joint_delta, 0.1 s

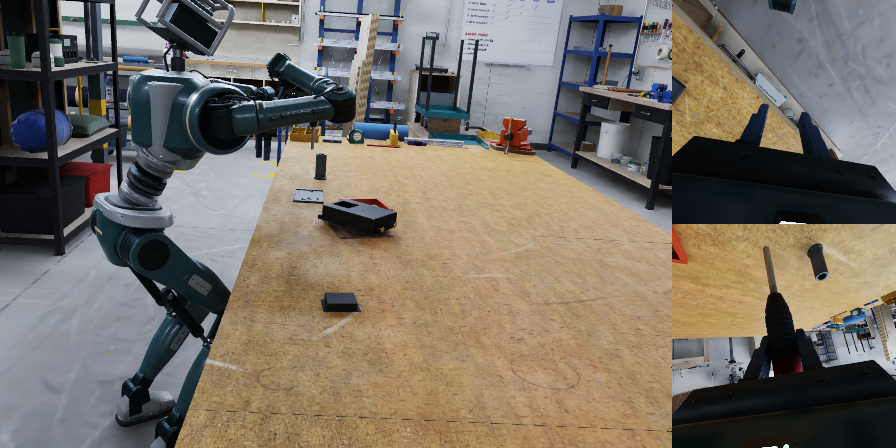R joints 99 25 -73 117 -125 96 -103, 487 -24 284, 78 13 -62, -17 99 0, 33. L joints 96 50 -95 111 -87 88 -118, 426 198 87, 0 0 -100, 0 100 0, 43. Torso joints 270. Base. Camera -668 -1630 511, 59 75 -30, 80 -60 6

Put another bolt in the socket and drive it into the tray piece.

R500501501500501500500467 L500499500500500500501500 B500500490
